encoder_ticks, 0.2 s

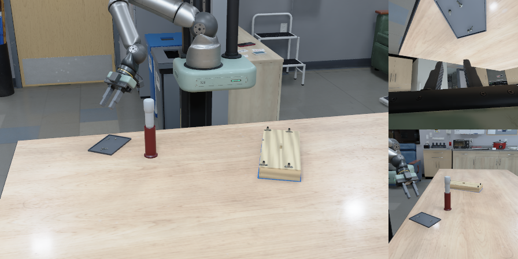R joints 119 65 65 139 30 -49 102, 299 -409 139, 47 -54 -69, 76 65 0, 36. Torso joints 564. Base. Camera 2041 -420 771, -90 17 -39, 19 98 0
3403,2788,2786,3628,2392,1495,3210,36,564,0,0,2048

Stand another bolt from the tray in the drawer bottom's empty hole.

3415,2908,2739,3649,2186,1378,3256,36,564,0,0,2048
